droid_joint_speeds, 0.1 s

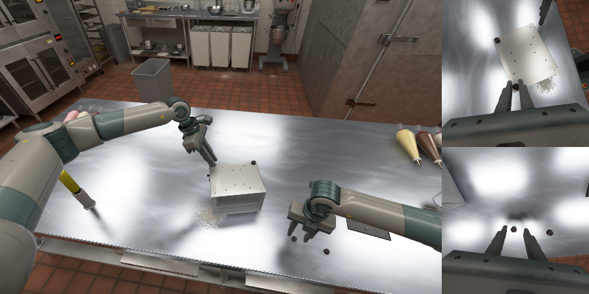R joints 53 47 -84 119 -122 84 87, 457 -222 40, 0 0 -100, -26 -97 0, 46. L joints 72 39 -80 94 -89 69 -40, 638 123 183, 0 -42 -91, -100 0 0, 17. Torso joints 782. Camera 138 12 752, 71 11 -69, 15 -99 0

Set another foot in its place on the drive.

[0.00, 0.00, 0.00, 0.00, 0.00, 0.00, 0.00, 0.64, -0.01, 0.00, 0.00, -0.01, -0.01, -0.01, -0.01, 0.92, 0.000]
